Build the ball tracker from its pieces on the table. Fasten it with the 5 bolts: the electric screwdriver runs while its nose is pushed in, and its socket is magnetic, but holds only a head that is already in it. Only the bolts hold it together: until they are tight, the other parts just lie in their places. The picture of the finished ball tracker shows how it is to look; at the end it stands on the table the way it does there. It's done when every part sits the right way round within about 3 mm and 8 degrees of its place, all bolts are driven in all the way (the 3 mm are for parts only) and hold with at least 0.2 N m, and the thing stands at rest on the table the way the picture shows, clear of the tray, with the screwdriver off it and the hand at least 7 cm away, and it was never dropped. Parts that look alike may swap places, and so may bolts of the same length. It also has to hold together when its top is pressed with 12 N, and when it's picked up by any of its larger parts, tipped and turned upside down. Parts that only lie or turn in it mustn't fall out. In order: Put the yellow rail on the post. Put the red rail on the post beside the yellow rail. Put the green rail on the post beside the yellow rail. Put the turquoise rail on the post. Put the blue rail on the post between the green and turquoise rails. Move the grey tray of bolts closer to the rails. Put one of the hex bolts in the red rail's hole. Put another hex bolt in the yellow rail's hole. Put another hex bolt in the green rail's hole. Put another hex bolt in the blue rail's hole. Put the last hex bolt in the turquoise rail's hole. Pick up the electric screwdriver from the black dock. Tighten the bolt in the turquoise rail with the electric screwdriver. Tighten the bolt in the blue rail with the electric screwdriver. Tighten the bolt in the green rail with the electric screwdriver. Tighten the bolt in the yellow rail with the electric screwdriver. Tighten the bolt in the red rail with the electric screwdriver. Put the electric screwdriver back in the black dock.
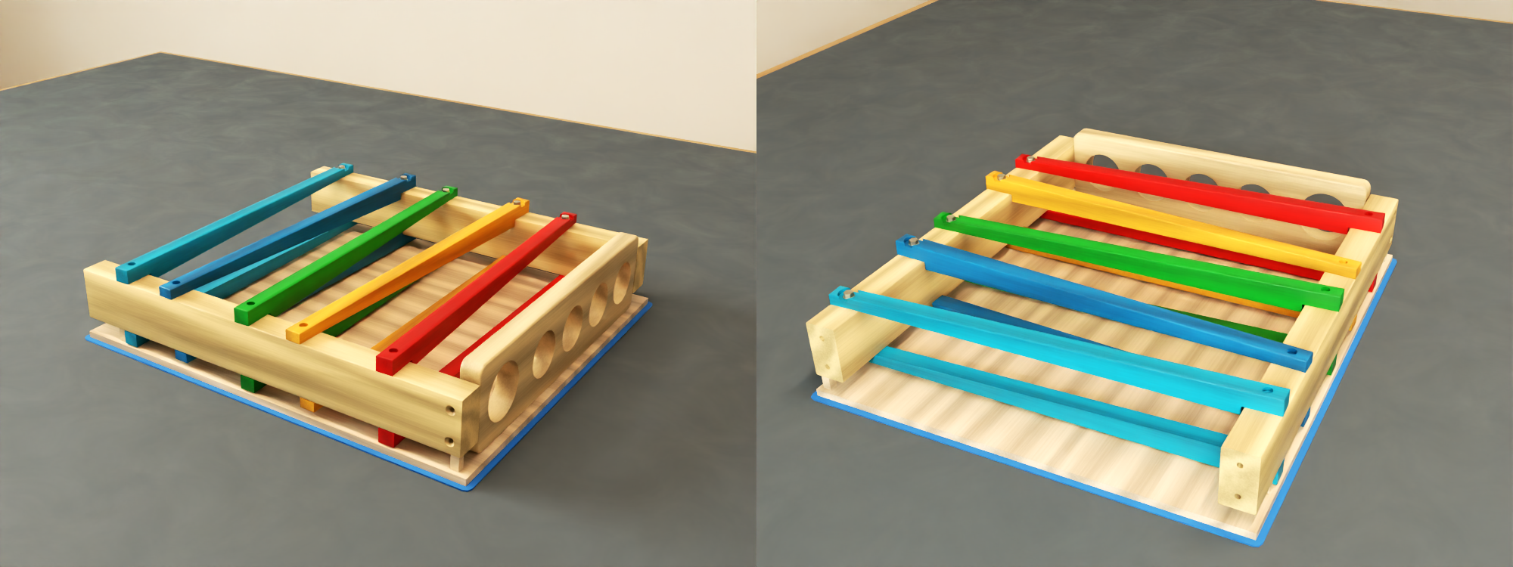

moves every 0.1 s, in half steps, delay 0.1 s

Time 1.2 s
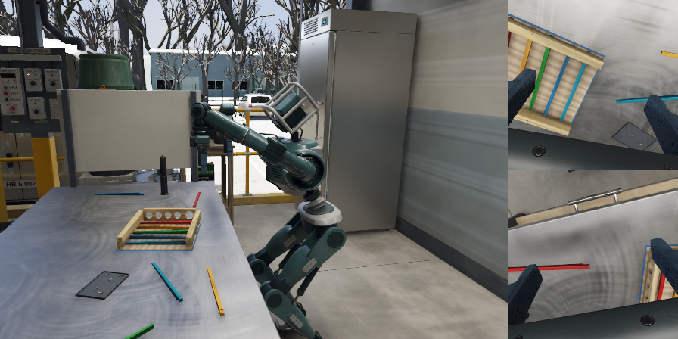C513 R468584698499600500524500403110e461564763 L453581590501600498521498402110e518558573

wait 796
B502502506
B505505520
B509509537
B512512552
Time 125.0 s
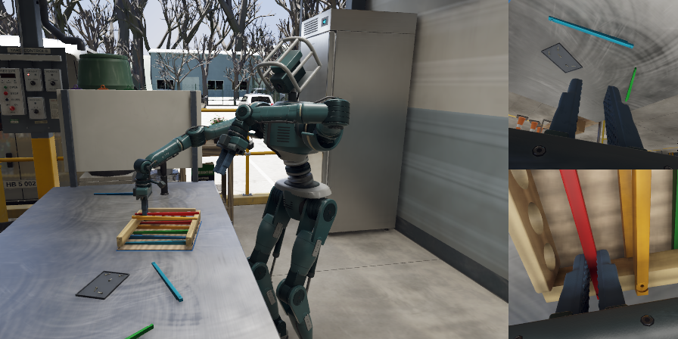C513 R381642640498600499510500401010e432562689 L472574549461586468560498420024e566522544

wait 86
R500502500500500500515
R498502501500500500514
L498504496500498500500
R499496498 L497512490500496500500
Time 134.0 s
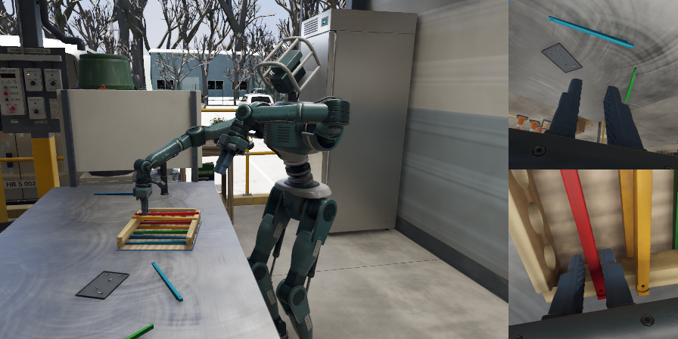C513 R381643640498600499510500401023e432562689 L472575549461586468560498420024e566522544

R499486498 L498528481502492499518
R499474498 L496546469502488499500
R500460500 L495564458504482498500
R497444499 L495580449504476498500
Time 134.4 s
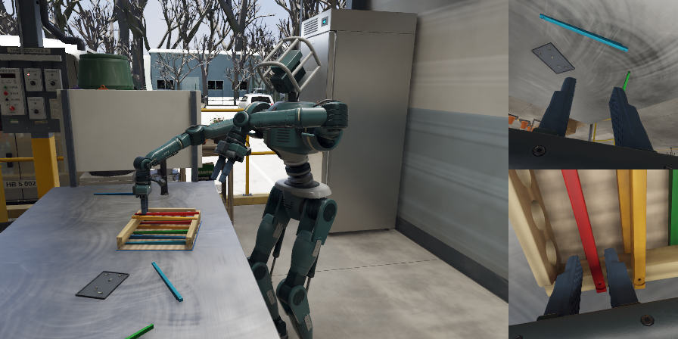C513 R381639640498600499510500401024e431561690 L471582544464587466566498425040e564524543

R496430502 L493588444504474498500
R498418501 L495594443503474496500
R499410503 L493594444504474498500
R501406502 L494588445502474499500e466534503
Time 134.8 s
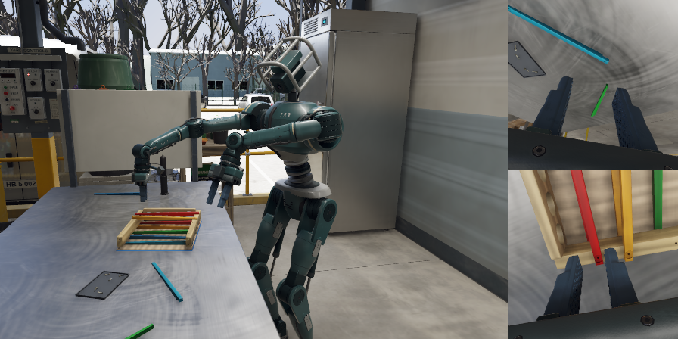C513 R380624640498600499510499401024e428553695 L470600533472589463578498438042e559532542

R500410500 L495586447502474499500
R499422498 L495586444504474498500
R500440500 L496592442504474498500
R502458499 L496594442504474498500
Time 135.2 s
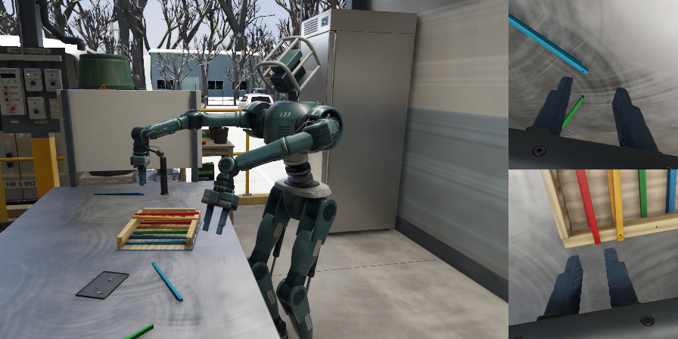C513 R380606640498600499510499401024e427544698 L470619521481590460589499454042e552540543

R503476501 L499590447504474498500
R500490500 L497578453502478499500
R500498500 L494562461502482499500
L493542472502488499500
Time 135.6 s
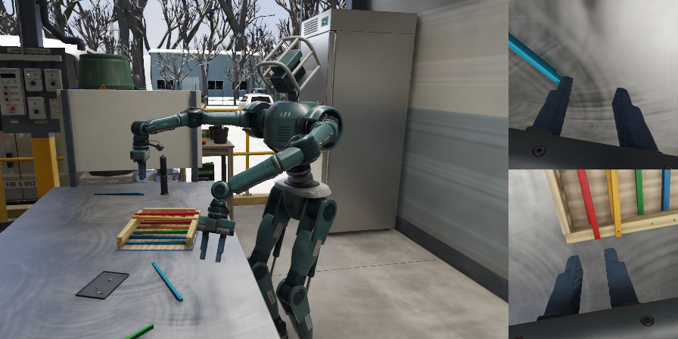C513 R380601640498600499510500401024e427541699 L470637511489591460595498470042e543552547

L496524482500492500500
L498510492
hold
hold
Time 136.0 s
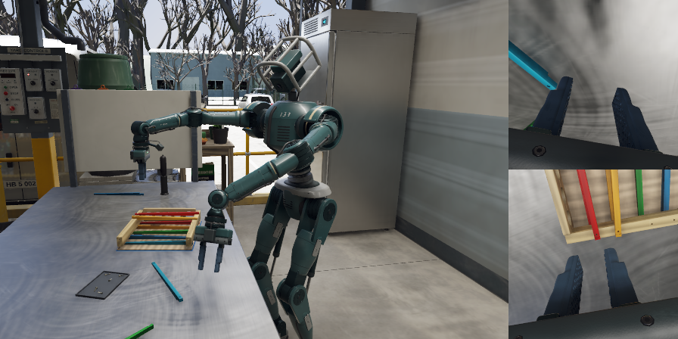C513 R380601640498600499510500401024e427541699 L469641507491591460597498475042e538557550

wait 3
B501503498
B501506496
B502510494
B503513493
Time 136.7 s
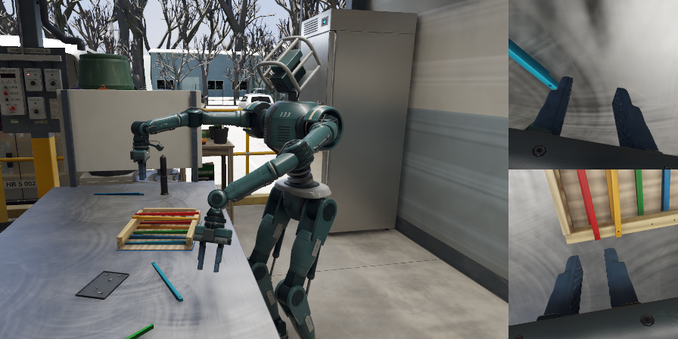C513 R381602640498600499509499400024e428541698 L469641507491591459597498474042e538557549

B504516491
B504519490
B505522488
B505525486
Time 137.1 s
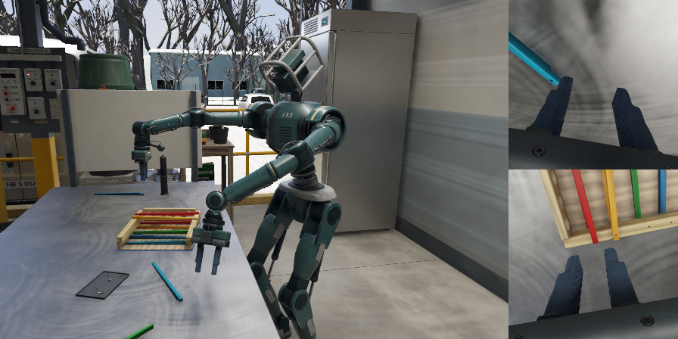C513 R383602638498600499507500400024e431541695 L467641503490591460596498472042e538557543

B506527484
B507530483
B508532482
B508534481
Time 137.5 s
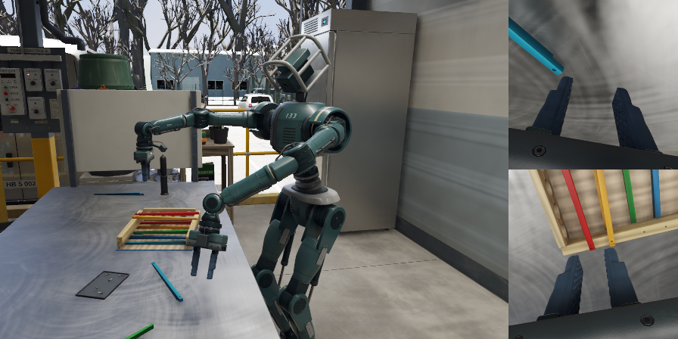C513 R386601635498600499503499400024e437541690 L465641496488591460595498467042e537557533

B508535480
B508537479
B509538478
B509539477
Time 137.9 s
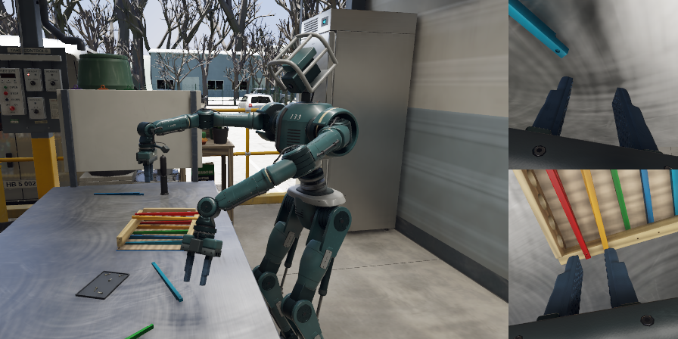C513 R390602631498600500497499400024e444541682 L461641488486591461592498462042e535557520

B509540477
B509541477
B510541477
B510541477
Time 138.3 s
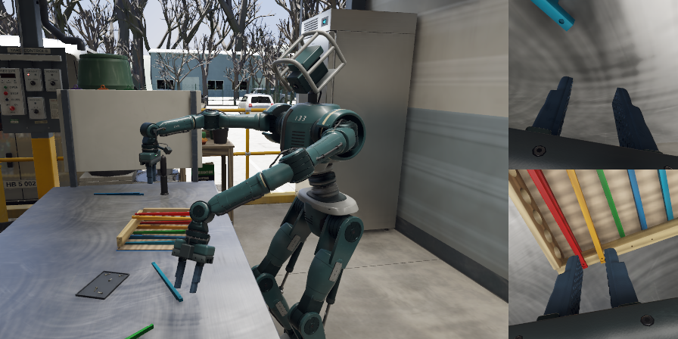C513 R395601626498600500490499400024e452541674 L455641478483591462590498456042e532557506

B510540477
B509540477
B509539477
B509538478
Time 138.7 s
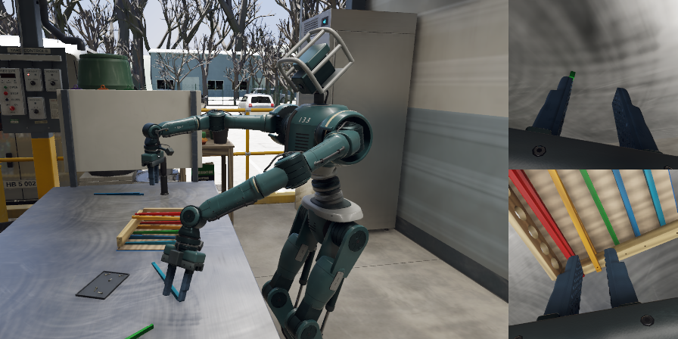C513 R399601620498600500483500401024e459541664 L449641469481591463587498450042e527557491

B509536479
B508535480
B507533481
B507531483
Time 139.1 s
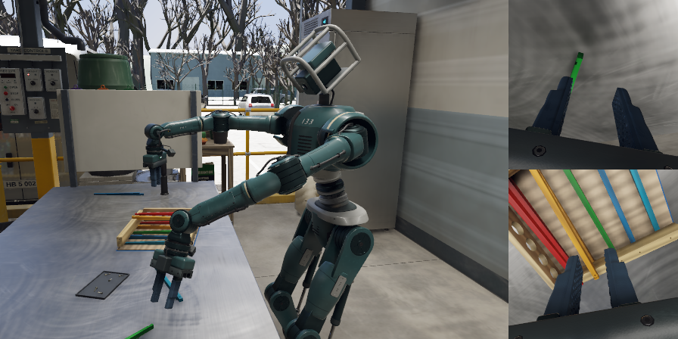C513 R402602615498600500477500403024e465541655 L443641461479591464583498445042e522557479

B506529484
B506526485
B505523486
B505520488
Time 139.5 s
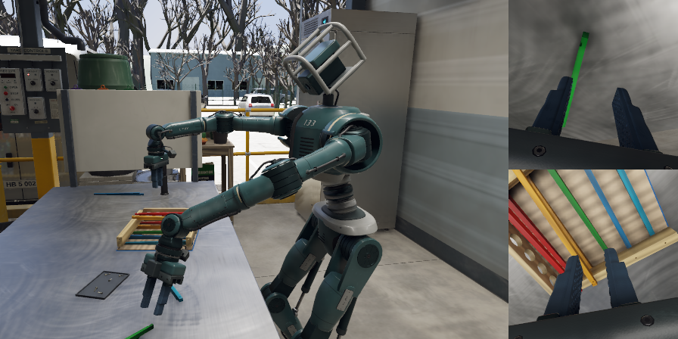C513 R405602610498600500473500404024e470541648 L438642454477591466580498441042e518557469

B504518490
B503515492
B502512494
B502508496
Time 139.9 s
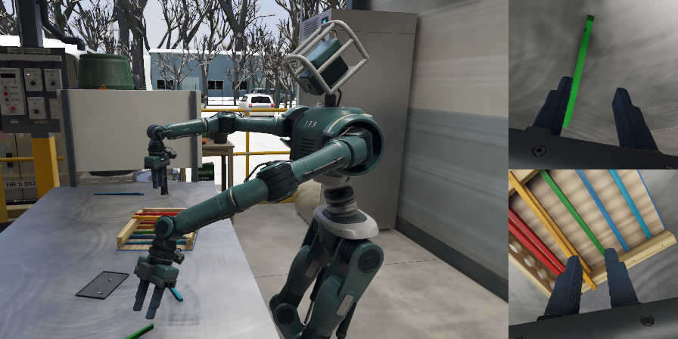C513 R406602608498600500470500405024e472541643 L435642451476591466579498438042e515557462

B501505497
hold
hold
hold
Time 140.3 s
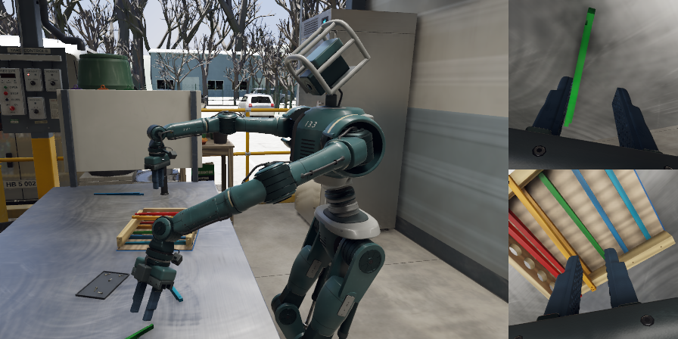C513 R407602607498600500469500405024e473541641 L434642450476591467578498437042e514557460

hold
hold
hold
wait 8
L495502504
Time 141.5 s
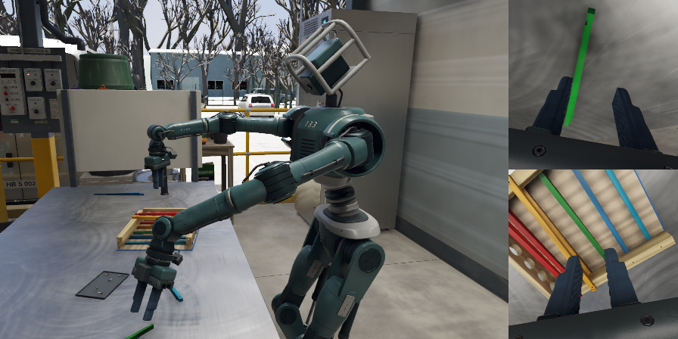C513 R407602607498600500469500405024e473541641 L434641450476591467578498438042e514557460

L489506510
L484516512500502500500
L485526510
L487532506
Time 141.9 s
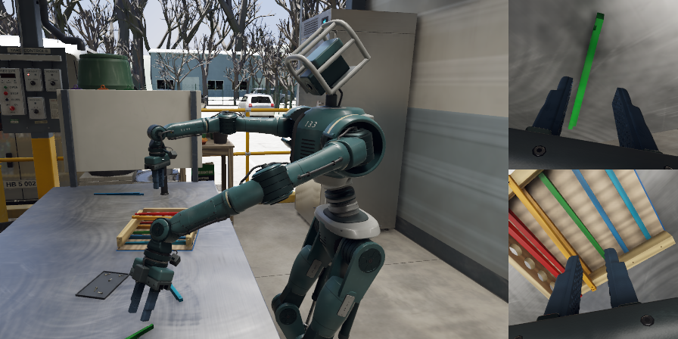C513 R407602607498600500469500405024e473541641 L431644452475591467578498437042e513558463

L489534501
L494528496
L498520496
L498510496
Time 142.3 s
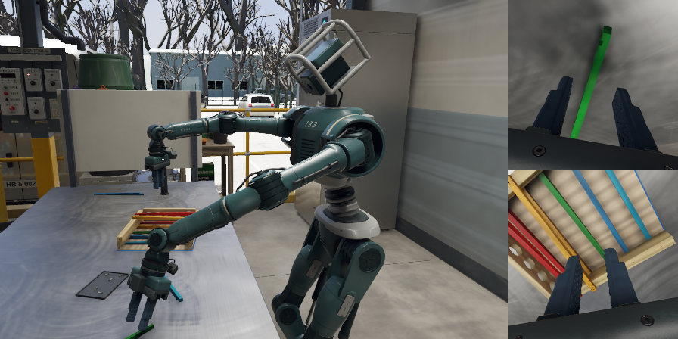C513 R407602607498600500469500405024e473541641 L430650451475591467578498437042e510564469

hold
hold
hold
hold
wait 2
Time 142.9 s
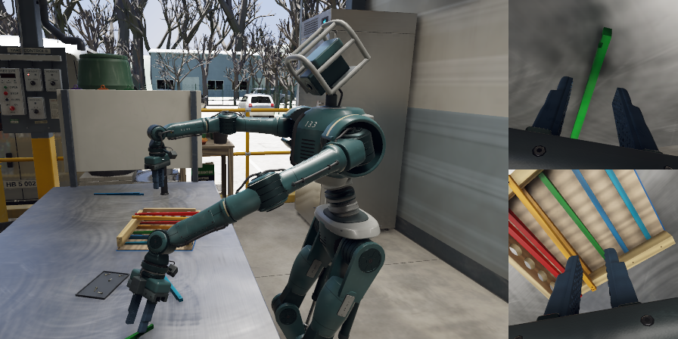C513 R407602607498600500469500405024e473541641 L430651451475591467578498437042e510565470

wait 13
L500502500
L500506500
L497512499
L496520497501502497500
L497522499501502497488
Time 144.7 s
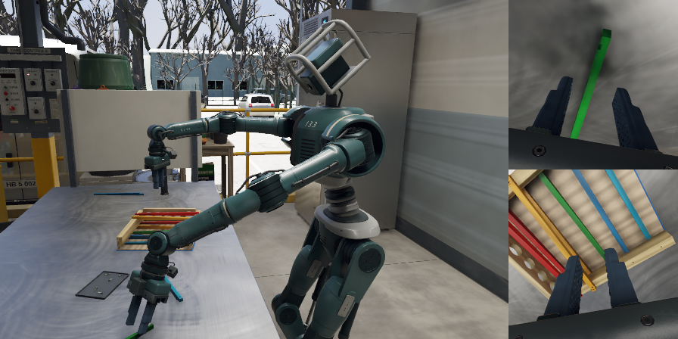C513 R407601607498600500469500405024e473541641 L429652451475591467578498437042e510566471

L498520501
L497514499
L499510498
hold
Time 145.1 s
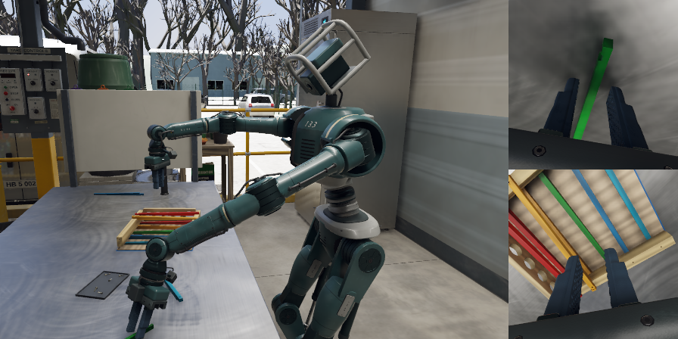C513 R407601607498600500469500405024e473541641 L429656451476591467577497436030e509570476

hold
L500500500
L500500500500500500470
hold
hold
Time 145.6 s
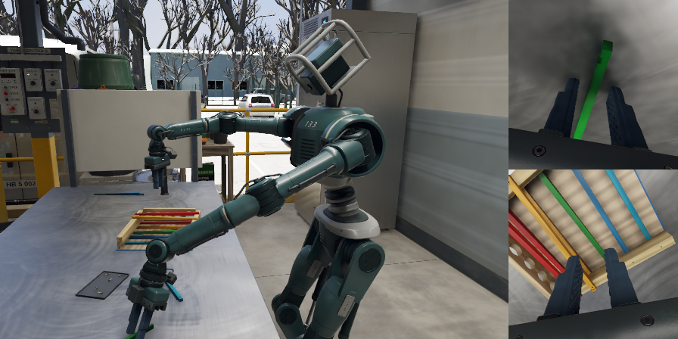C513 R407602607498600500469500405024e473541641 L429657451476591467577497436025e509571476

hold
hold
hold
hold
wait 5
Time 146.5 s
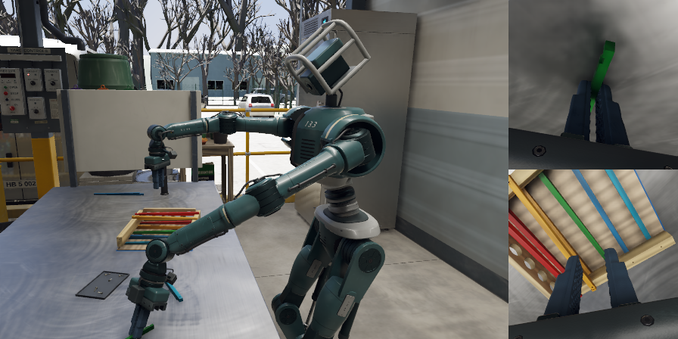C513 R407602607498600500469500405024e473541641 L429657451476591467577497436007e509571476

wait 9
R502500499
R506496495497500499500 L500496500
R513490489494502496514 L500488500
R525482483490502494500 L500472500
R538476477485504492500 L501458502
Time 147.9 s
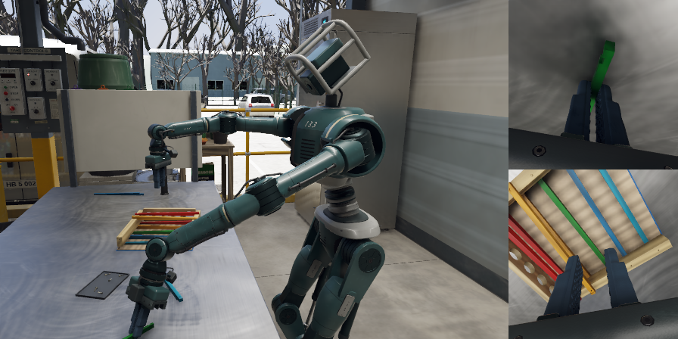C513 R409600605500600497468497405028e473541642 L429655451476591467577497436007e509570475

R548468470481504489500 L507440510504504498500
R554462465479504488500 L518428523509508496500
R560458462476504487500 L533424540515514495500
R561458462475506485500 L545426556521518492500
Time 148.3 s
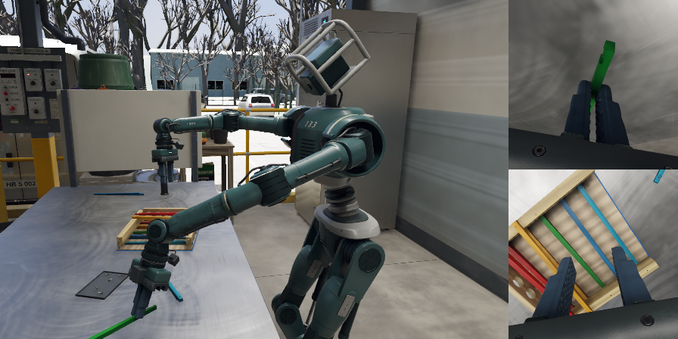C513 R419594599507598484465487407038e476539649 L431642454476593472574499433007e512560465

R557460461477506484500 L552426566524522491500
R552462461478504486500 L552426571526524490500
R554462461478504486500 L554426571527526491500
R558460459476506487500 L555426573527526491500
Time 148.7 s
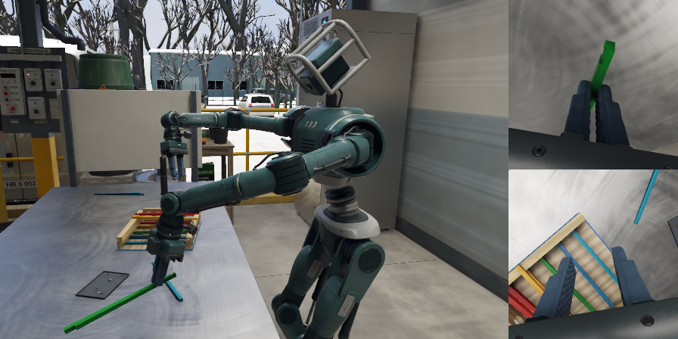C513 R431585591516593467460476412038e479539656 L441627468479597491563507423007e520549452

R560460458475506485500 L555426573526526490500
R558460459475504485500 L555426573526524490500
R560458458475504485500 L555430573526524490500
R562458459476504487500e516498523 L556432571525524492500
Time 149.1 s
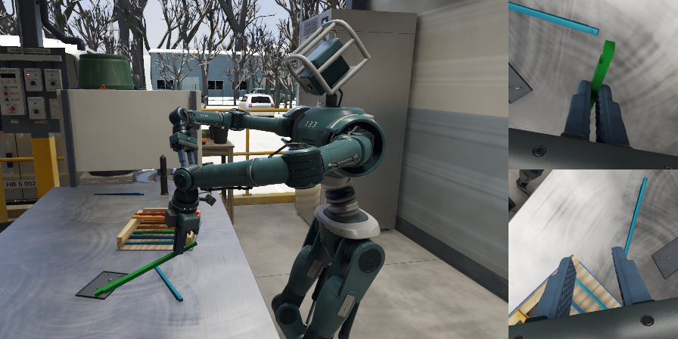C513 R443577583523584451454466418038e482540661 L453612483485598513550519415007e528544446

R559460461478506486500 L557430572527524491500
R553460463478506486500 L558426574527524491500
R553458463478504486500 L558424574526526490500e513482494
R557456461476504487500e512506516 L558422574526526490500
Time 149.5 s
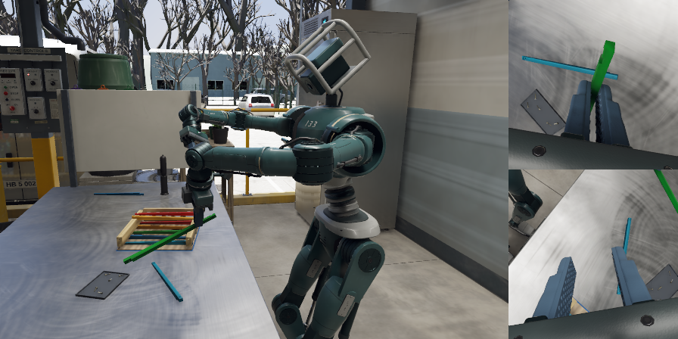C513 R455569575528573438447458427038e485540666 L464597498494595532536532412007e533541443

R559452461476504487500 L558420574526526490500
R559450461476504487500 L556418575529526491500
R553460463478504486500 L556424571529526491500
R547462464479504488500 L556422566527524491500
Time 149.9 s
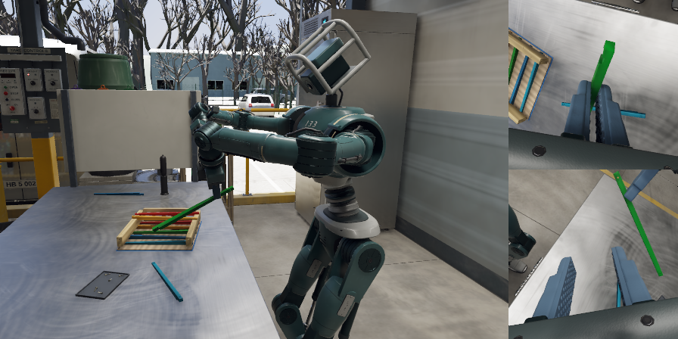C513 R468559567532559426440452436038e487541669 L476581514507587549523546414007e534537442

R544472463481504489500 L556420566527524491500
R541484460485504492500 L556420566527526491500
R534502455491502495500 L552426562524524491500
R527516454496500497500 L546436553521520492500
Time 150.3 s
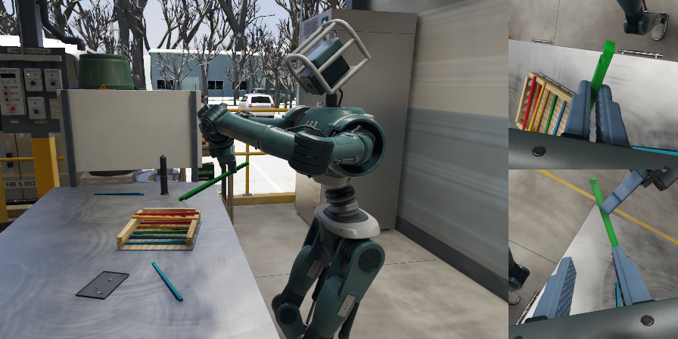C513 R477554558534547418435449444038e488543670 L488565528522576562511561421007e532536444

R519522457e482500477 L533454537515514495500
R514520464 L520470524510508497500
R509516473 L508486512505504497500
R506512484
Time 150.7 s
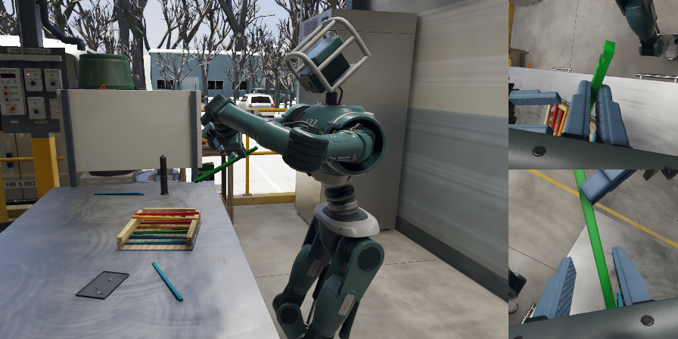C513 R481558550534546418435449444038e484544665 L494556535530569566506568427007e529534445

R501504493
L500500500
hold
hold
hold
